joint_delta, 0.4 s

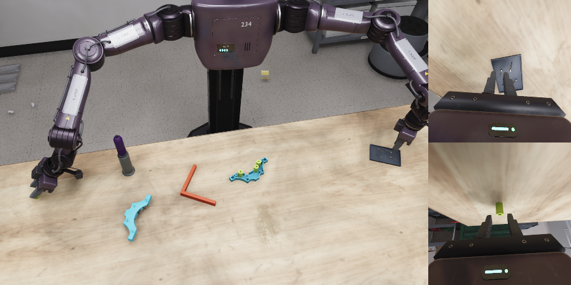R joints 89 67 -120 57 -50 -28 -17, 493 -741 45, 13 -70 -70, 98 17 0, 34. L joints 97 73 -115 62 -77 11 -48, 437 592 51, -2 -3 -100, 79 -61 0, 16. Torso joints 657. Base. Camera 1183 -183 1108, -62 6 -79, 10 99 0

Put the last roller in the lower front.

R477487501483513510507492 B500500500
